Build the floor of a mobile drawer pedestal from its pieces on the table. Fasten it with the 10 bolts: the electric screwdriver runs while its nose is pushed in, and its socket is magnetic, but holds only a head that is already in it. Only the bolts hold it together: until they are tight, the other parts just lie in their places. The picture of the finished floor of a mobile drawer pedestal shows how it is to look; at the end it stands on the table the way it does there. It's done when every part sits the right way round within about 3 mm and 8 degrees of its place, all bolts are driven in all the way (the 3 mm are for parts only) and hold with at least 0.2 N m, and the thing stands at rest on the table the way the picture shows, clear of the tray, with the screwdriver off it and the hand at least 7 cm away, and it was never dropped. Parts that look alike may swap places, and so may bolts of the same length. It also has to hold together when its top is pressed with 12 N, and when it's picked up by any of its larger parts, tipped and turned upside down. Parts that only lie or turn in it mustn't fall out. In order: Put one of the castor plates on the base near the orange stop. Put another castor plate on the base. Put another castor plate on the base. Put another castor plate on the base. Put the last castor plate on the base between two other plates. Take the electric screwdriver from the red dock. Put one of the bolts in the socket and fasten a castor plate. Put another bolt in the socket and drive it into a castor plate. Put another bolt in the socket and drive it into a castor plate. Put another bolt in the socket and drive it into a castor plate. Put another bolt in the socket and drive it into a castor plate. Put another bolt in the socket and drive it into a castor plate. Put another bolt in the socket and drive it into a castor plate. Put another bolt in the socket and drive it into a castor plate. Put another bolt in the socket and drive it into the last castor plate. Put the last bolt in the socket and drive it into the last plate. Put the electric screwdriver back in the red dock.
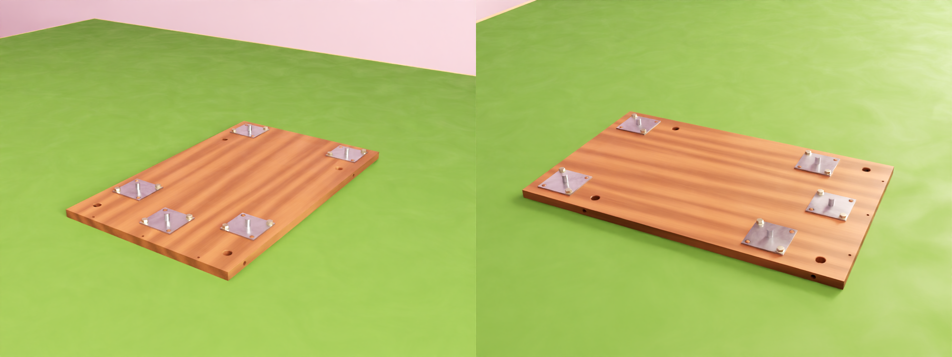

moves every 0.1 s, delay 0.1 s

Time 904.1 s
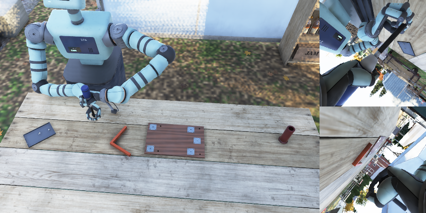C551 R409760436499519402600499499000t515534590i516543591m506536558e322762504 L403720433418505443556487418000t531445585i517470560m504472560e505687481

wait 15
Li501493483
hold
hold
hold
hold
Lm500491488
hold
hold
hold
hold
hold
Li500493484
hold
hold
Lt497491495
hold
hold
Li501493483m501491488
hold
hold
hold
Li502493483
hold
Lm500491488
Lt498491494
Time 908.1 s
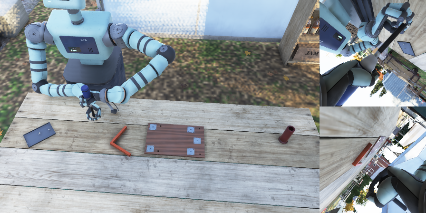C551 R409760436499519402600499499000t515534590i516543591m506536558e322762504 L403720433418505443556487418000t531445586i517470560m505472560e505687481

hold
Lm499491488
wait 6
Lt498491493
R500498502
R502496503499498498500
R504495505499497495500 Li501493484
R505495505499497495500
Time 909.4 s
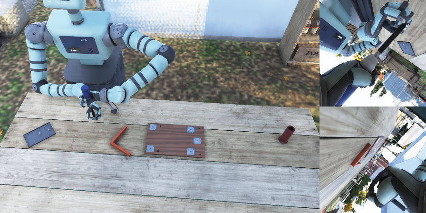C551 R410759437502519402600495501000t515534590i516543591m506536558e322762504 L403720433418505443556487418000t531445585i517470560m504472560e505687481

R504494504499497496500 Lt498492495
R502494503 Lm500491488
R500495502
hold
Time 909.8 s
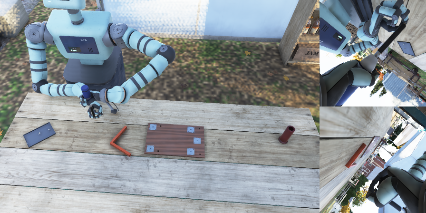C551 R412758438505518402600492504000t515534590i516543591m506536558e322762504 L403720433418505443556487418000t531445585i517470560m504472560e505687481

R499497501
R499497500
R500498499
Lt497493496
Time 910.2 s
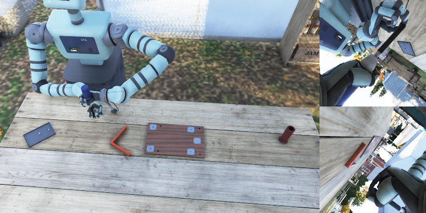C551 R412757437505518402600492504000t515534590i516543591m506536558e322762504 L403720433418505443556487418000t531445585i517470560m504472560e505687481

hold
R500498502
hold
R498497503
